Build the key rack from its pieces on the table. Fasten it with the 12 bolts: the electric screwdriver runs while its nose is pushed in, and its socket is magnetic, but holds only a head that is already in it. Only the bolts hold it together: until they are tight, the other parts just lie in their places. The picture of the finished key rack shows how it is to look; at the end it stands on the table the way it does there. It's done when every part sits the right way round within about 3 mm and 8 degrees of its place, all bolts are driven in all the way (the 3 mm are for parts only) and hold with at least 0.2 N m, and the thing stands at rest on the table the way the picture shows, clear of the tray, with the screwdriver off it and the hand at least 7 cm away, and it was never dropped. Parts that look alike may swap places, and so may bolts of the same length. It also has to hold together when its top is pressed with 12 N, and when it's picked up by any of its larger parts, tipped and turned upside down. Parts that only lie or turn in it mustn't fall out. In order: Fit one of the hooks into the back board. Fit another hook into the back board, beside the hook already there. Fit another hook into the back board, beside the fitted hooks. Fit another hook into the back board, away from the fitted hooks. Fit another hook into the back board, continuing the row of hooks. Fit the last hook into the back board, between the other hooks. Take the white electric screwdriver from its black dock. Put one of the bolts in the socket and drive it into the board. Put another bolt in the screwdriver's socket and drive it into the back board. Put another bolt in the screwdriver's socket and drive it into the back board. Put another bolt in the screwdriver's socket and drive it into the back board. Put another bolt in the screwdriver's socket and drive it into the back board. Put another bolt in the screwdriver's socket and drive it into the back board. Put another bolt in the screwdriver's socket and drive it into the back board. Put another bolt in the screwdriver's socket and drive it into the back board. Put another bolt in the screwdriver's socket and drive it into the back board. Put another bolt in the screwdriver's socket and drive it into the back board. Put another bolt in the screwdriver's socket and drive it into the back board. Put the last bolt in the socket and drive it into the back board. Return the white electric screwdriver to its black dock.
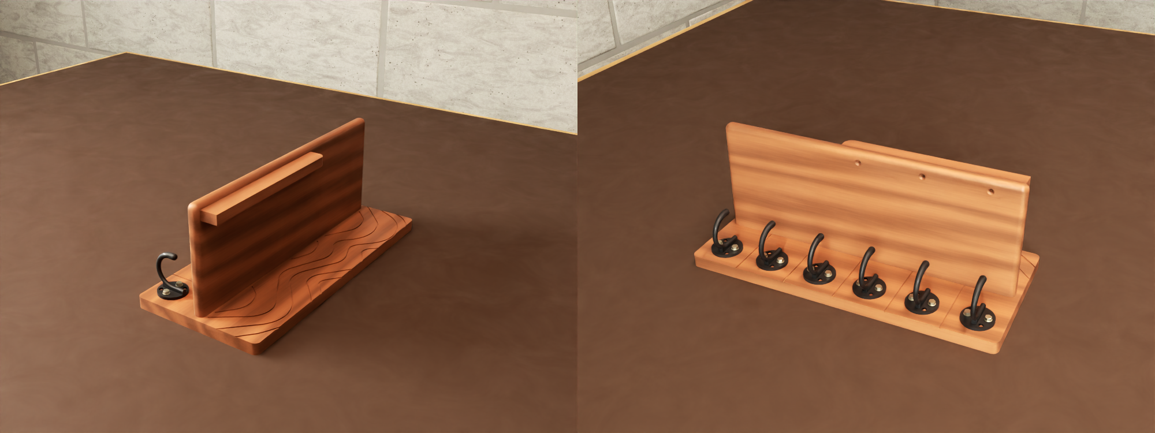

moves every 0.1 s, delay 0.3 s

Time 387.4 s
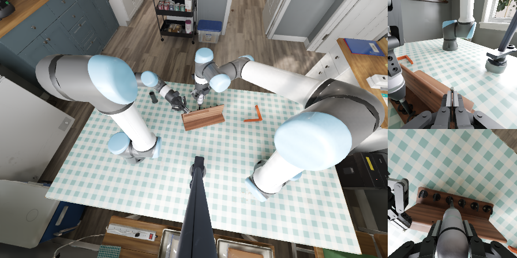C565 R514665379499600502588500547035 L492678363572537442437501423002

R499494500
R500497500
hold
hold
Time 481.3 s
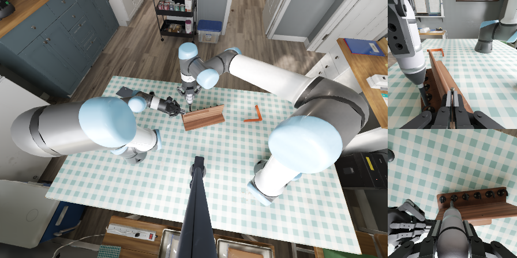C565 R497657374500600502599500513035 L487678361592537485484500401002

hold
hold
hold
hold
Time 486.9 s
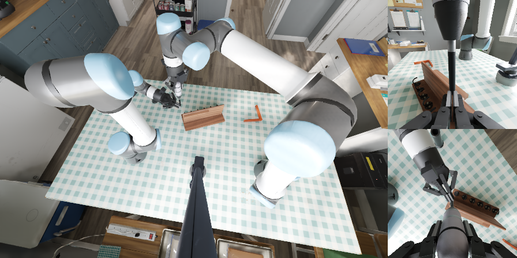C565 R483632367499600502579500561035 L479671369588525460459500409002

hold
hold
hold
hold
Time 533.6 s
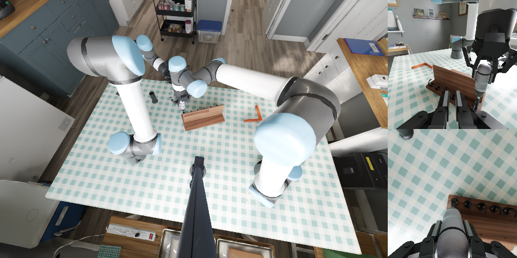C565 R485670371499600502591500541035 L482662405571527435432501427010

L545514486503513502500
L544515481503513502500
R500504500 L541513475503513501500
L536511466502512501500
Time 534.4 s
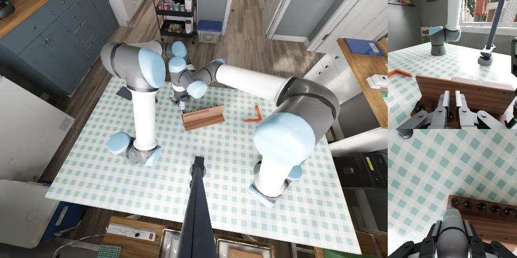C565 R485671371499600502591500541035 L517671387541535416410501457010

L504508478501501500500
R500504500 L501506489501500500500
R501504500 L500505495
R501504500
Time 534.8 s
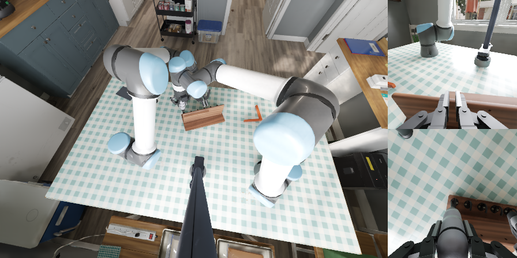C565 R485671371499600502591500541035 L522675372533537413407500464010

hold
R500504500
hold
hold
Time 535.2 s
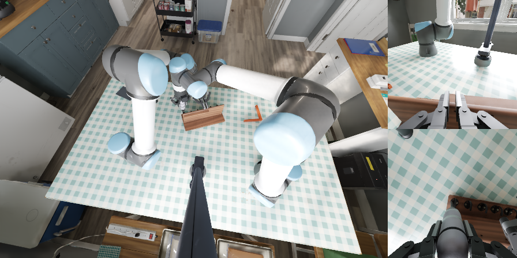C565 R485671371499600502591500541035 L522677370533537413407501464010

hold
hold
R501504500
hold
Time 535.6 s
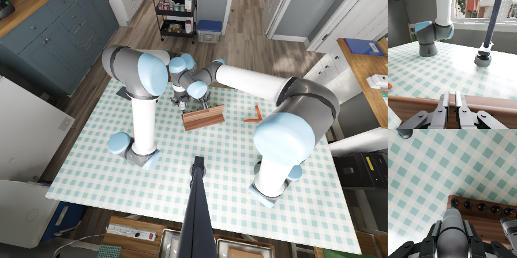C565 R485671371499600502591500541035 L522677370533537413407501464010

R500504500
hold
R500504500
hold
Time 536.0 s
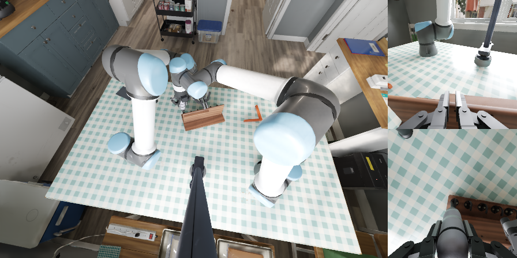C565 R485672371499600502591500541035 L522677370533537413407501464010

hold
hold
hold
hold
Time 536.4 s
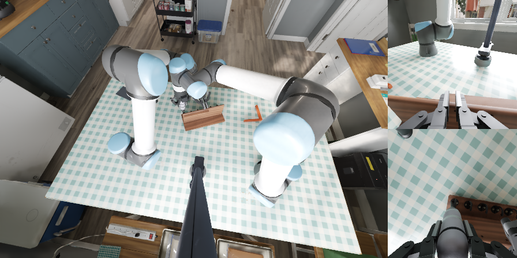C565 R485672371499600502591500541035 L522677370533537413407501464010

hold
hold
hold
L500502500
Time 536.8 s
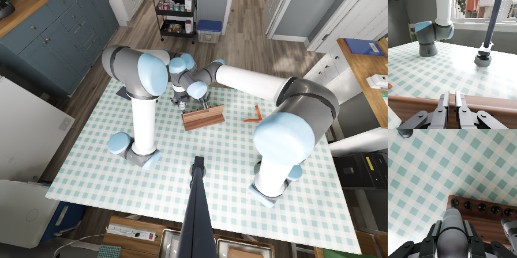C565 R485672371499600502591500541035 L522677370533537413407501464010

L500503501
L500503501
L500502500
L500502500
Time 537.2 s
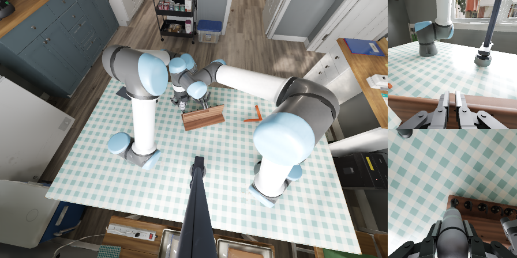C565 R485672371499600502591500541035 L522677370533537413407501464010

L500502500
R500499500 L500500500
hold
hold
hold
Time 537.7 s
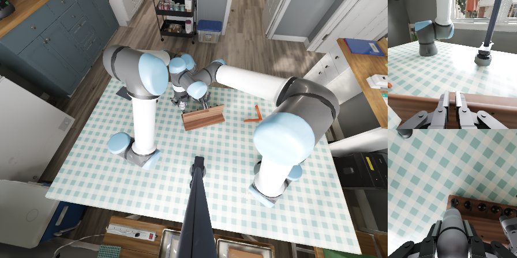C565 R485672371499600502591500541035 L522678371533537413407501464010

hold
hold
hold
R500501500
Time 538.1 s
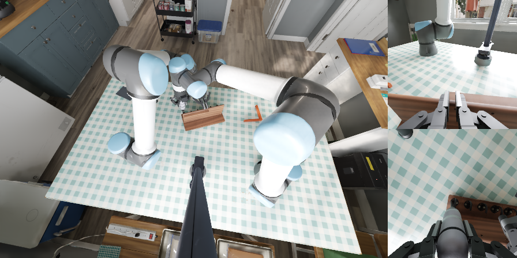C565 R485671371499600502591500541035 L522678371533537413407501464010

R500499500 L500501500
R500496500
R500492500
R500486500
R499480500
R499476500
R501475500
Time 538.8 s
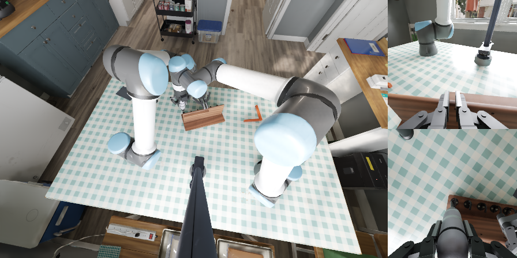C565 R485669371499600502591500541035 L522678371533537413407501464010

R501478500
R501484500
R500490500
hold
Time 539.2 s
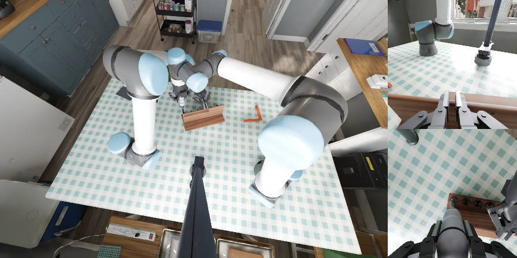C565 R485660371499600502591500541035 L522678371533537413407501464010

hold
hold
hold
hold
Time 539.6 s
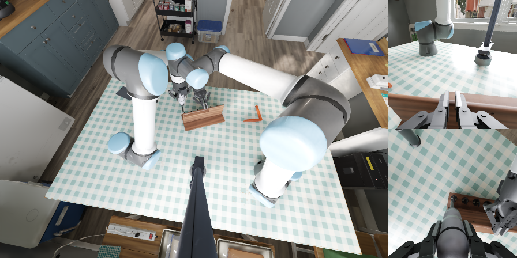C565 R485656371499600502591500541035 L522678371533537413407501464010

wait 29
R500498500
R500494502500503500500 L500499501
R501488503500507500500 L499496502
R501479506500512500500 L497493505
R501471508500516500500 L495491510
R502465511500521500500 L494489515
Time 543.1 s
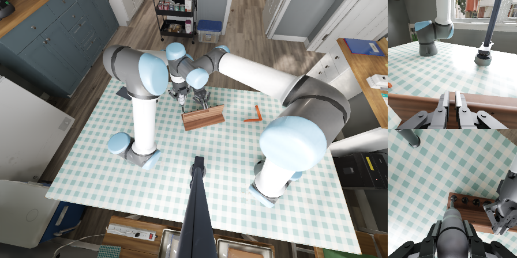C565 R485656371499600502592500539035 L522678371533537413407501464010

R502463514500523500500 L492488518
R502465513500521500500 L489489521
R502473510500516500500 L486490522
R501481507500511500500 L480490521500500500500
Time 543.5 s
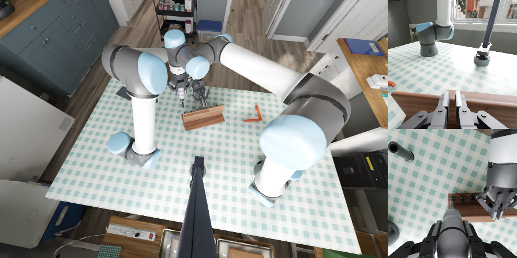C565 R486644375500600502599500517035 L520674375533537414407501464010

R500489504500507500500 L474491519502500499500
R499494502 L466492518506499498500
L459493516512497497500
R500499500 L454494514518496495500
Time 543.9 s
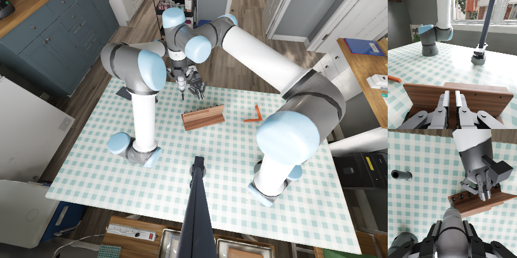C565 R487632379500600502600500491035 L514669384534538414407501464010

L454494512523495495540
L454494511529495494540
L455493510534495494540
L456491507536495496524
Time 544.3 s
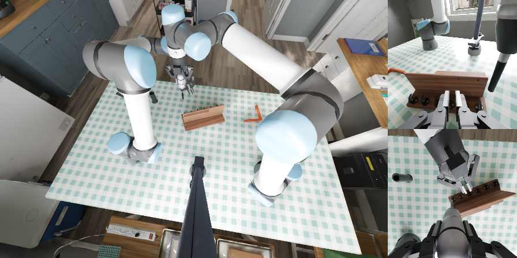C565 R486631380500600502599500488035 L497666392540549422409512461010

L458489503536496498500
L460486497536496499500
L465484490536497501500
L473482483537497503500
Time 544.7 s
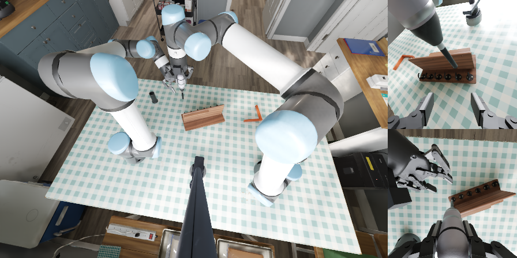C565 R486631380500600502599500489035 L477663396551573455414538466071

L482482476536497505500
L494483469535497507500
L504483465535497509500
L515485464534497511500
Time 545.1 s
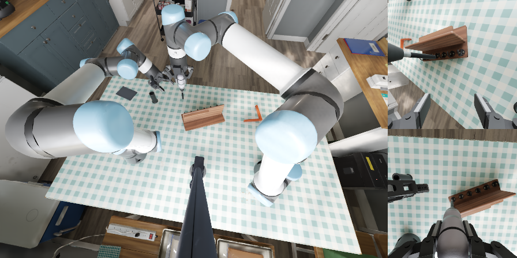C565 R486631380500600502599500489035 L462656393553585500416552486070

L522487466533497513500
L526488470531496513500
L528488474530495513500
L531488478529494513500
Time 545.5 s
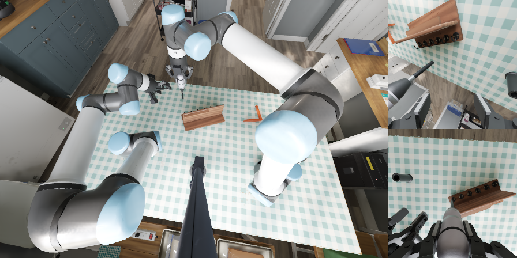C565 R486631380500600502599500489035 L463649379542578546410543509070

L532488482527493513500
R501499500 L529492489523493512500
L524496495518494510500
R500499500 L517498502512496508500
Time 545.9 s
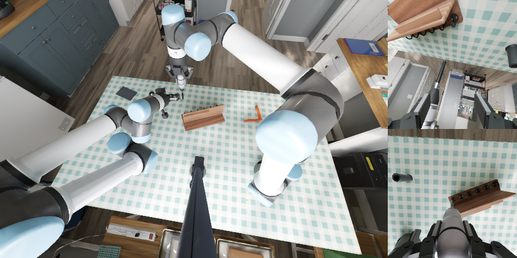C565 R486631380500600502599500489035 L474644367526557578404520517070

L511499508507498505500
L506501509
L503501507501499501500
L502501504
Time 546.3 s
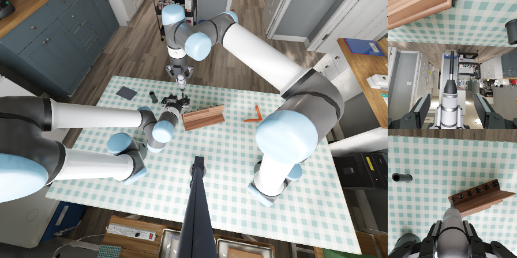C565 R487631380500600502599500489035 L484641363513537592401503513070

hold
hold
hold
hold
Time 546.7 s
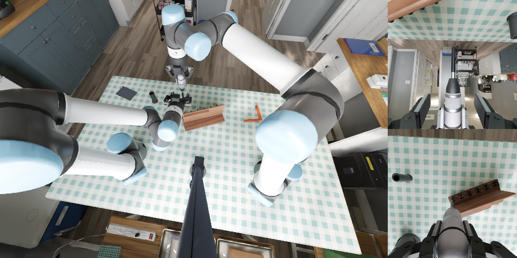C565 R487631380500600502599500489035 L485641366511535593401501512070

hold
R500499500
hold
L500500501
L500499503
L500499506
L500499512
L500500517
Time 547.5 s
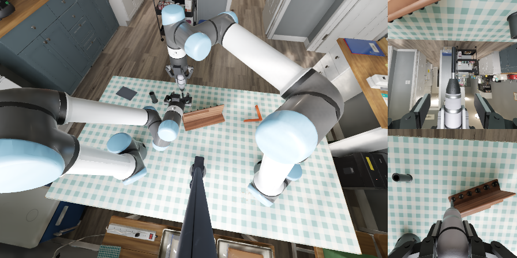C565 R487631380500600502599500489035 L485641367511535593401500512070

L501500518
L501500518501500500500
L501500517
L501500515
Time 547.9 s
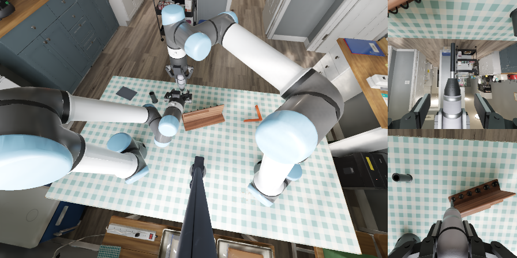C565 R487631380500600502599500489035 L486641372511535593401500512070

L501500510
L501499506
L500500504
hold
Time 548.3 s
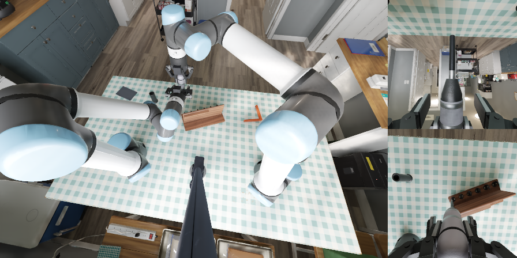C565 R487631380500600502599500489035 L486641379511534593401500512070

L500500500
L500500499500500500460
L500500500500500500460
L500500500500500500460
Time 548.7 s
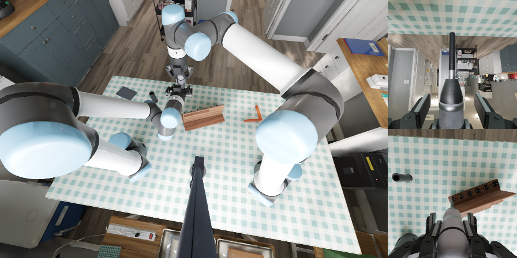C565 R487631380500600502599500489035 L486641381511534593401500512070

L500500500500500501463
hold
hold
R500500500 L500500501500500500500
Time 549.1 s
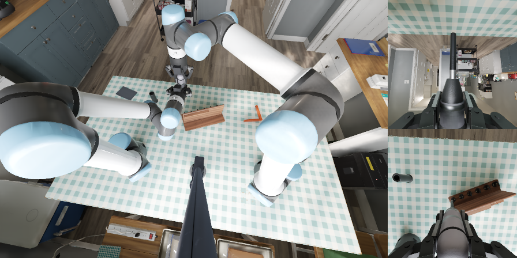C565 R486631380500600502599500489035 L486641380511534593401500512035

hold
hold
hold
hold
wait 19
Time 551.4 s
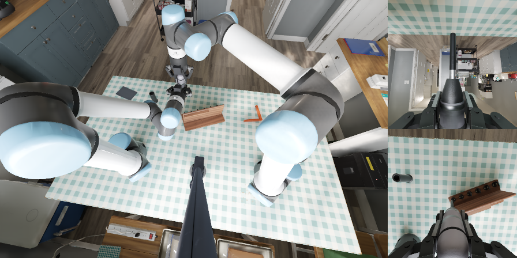C565 R486631380500600502599500489035 L487641381511534593401500512035

hold
hold
hold
R500500499500500500535
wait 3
R500500501
R500497501
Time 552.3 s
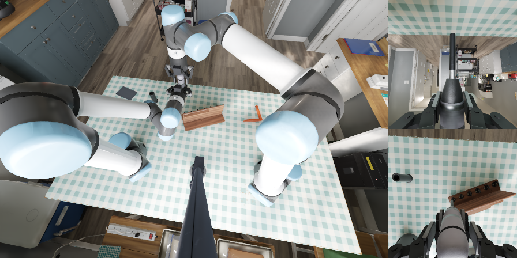C565 R486631379500600503599500489070 L486641381511534593401500512035

R500494500
R500488500
R500484500
R502479500
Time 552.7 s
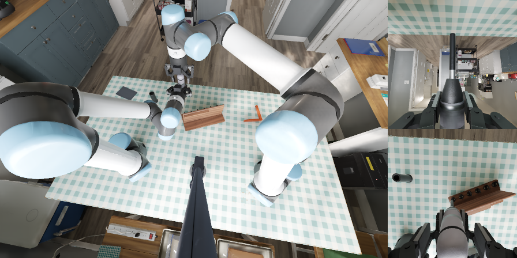C565 R486631380500600502599500489071 L486641381511534593401500512035

R505477500
R512479499 L498499504500502500500
R520485497 L495499509499504500500
R529493495 L490498517498508500500
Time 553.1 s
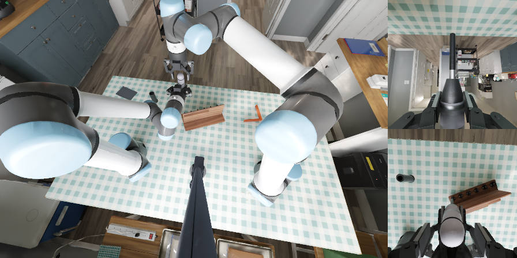C565 R487624380500600503599500489071 L486641381511534593401500512035

R537499494 L485497525498512500500
R544506493 L478497532498516500500
R549510491500500500515 L472498535498519501500
R550513491 L467501533499521501500
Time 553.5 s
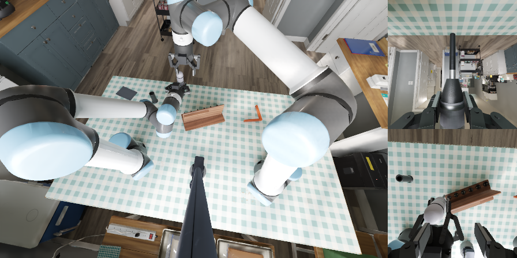C565 R495617378500600503599500489071 L484641385517536592402500518035

R549513492 L463504530499522500500
R550515493 L457507526499523499500
R549514493 L455508520499523499500
R542513493 L459507513500520499500
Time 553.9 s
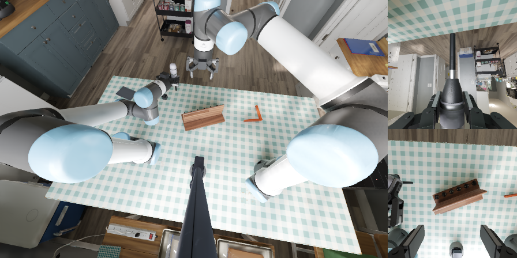C565 R515621375499600503599501489085 L474641400540539583410499544035

R533511494 L466506509500515499500
R528511495 L471506506500512499500
R527510496 L472506505500511500500
R528511496 L473507503500512500500
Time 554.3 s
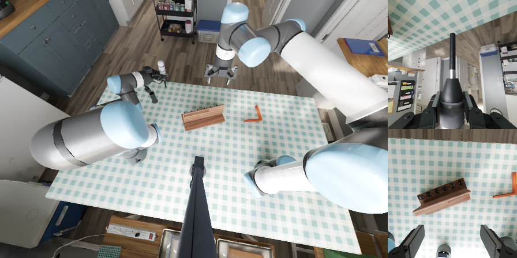C565 R536628371499600503599501489085 L456644409566538565430500571035

R528511496 L474508501500513500500
R530511495 L474508500500513500500
R537515494 L472512498499514499500
R544519493 L472517497500514498500
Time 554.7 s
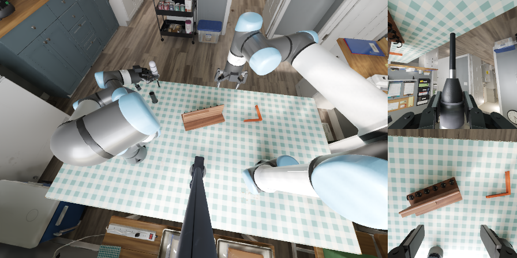C565 R548633369500600503599501489085 L443647412577536552444500583035

R547522493 L479518496500512498500
R546522493 L487516496500509499500
R539519495 L493511497
R532516497 L497508499
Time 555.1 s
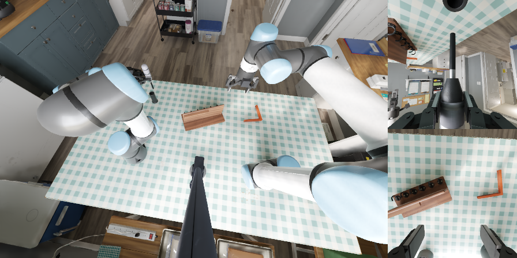C565 R564639367499600503599501489085 L431652411586534538460500591035

R522511498 L500509499
R514507498 L501513499
R507503499 L500516499
L498518500
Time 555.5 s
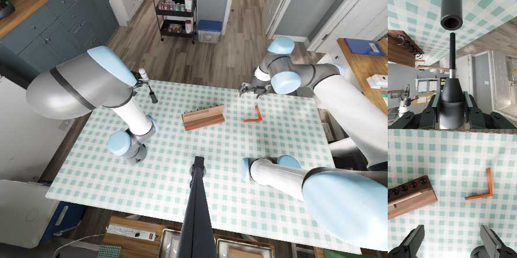C565 R582648364499600503599501489085 L427658410589533531467500594035

L498521500
L499524499
L501525499
L501525500
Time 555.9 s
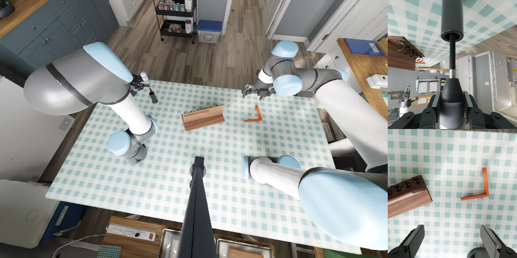C565 R586650363500600503599500489085 L427664410589533531467500594035

L500519500
L500511500
L500505500
hold
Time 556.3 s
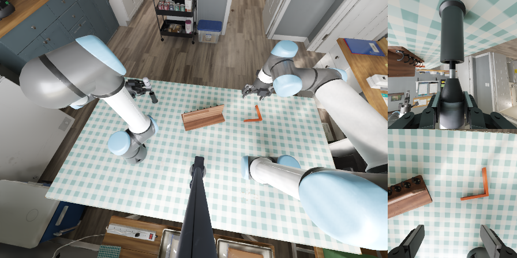C565 R585650364500600503599500489085 L427676410589533531467500594035

hold
hold
hold
hold
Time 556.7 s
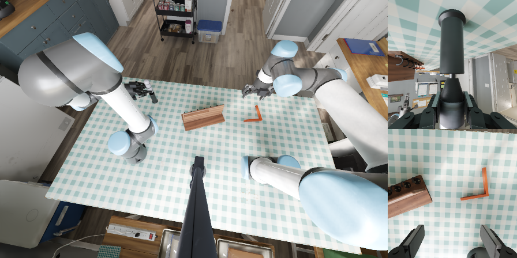C565 R585650364500600503599500489085 L427679410589534531467500594035

L500500499
L500501499
L500503500
L500504500
L500505500
L499505500
